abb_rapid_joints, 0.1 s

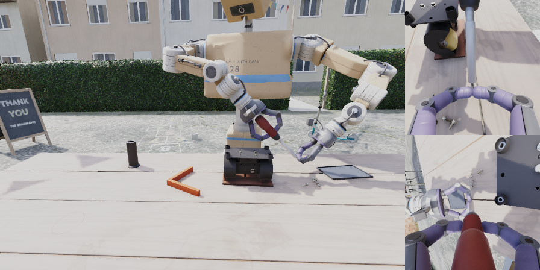R joints 83 3 -100 78 -36 8 -104, 391 123 146, -3 69 -72, -2 -72 -69, 23, tips 0 -20 130, 0 19 130. L joints 50 52 -68 90 -51 12 120, 390 209 52, 10 -68 -73, -100 -8 -5, 0, tips 0 7 127, 0 -7 128. Torso joints 508. Base. Camera 1163 55 366, -93 -23 -28, -24 97 -2
T_ROB_R: MoveAbsJ [82.9,3.3,-100.4,77.9,-35.7,8.0,-104.1], vmax, fine, tool0;
T_ROB_R: g_MoveTo 23.0;
T_ROB_R: Set_thumb [0.0,-20.5,129.8];
T_ROB_R: Set_index [0.0,19.1,130.1];
T_ROB_L: MoveAbsJ [49.6,52.4,-68.5,89.9,-50.7,11.7,120.4], vmax, fine, tool0;
T_ROB_L: g_MoveTo 0.0;
T_ROB_L: Set_thumb [0.0,7.3,127.2];
T_ROB_L: Set_index [0.0,-7.3,128.5];
Set_torso [508.1];
Set_base [0.0,0.0,0.0];

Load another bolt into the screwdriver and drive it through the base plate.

T_ROB_R: MoveAbsJ [82.9,3.3,-100.3,78.1,-35.8,8.0,-104.0], vmax, fine, tool0;
T_ROB_R: g_MoveTo 8.3;
T_ROB_R: Set_thumb [0.0,-7.1,122.3];
T_ROB_R: Set_index [0.0,-2.9,116.2];
T_ROB_L: MoveAbsJ [49.5,52.4,-68.5,89.9,-50.7,11.8,120.4], vmax, fine, tool0;
T_ROB_L: Set_thumb [0.0,4.3,124.2];
T_ROB_L: Set_index [0.0,-3.3,126.5];
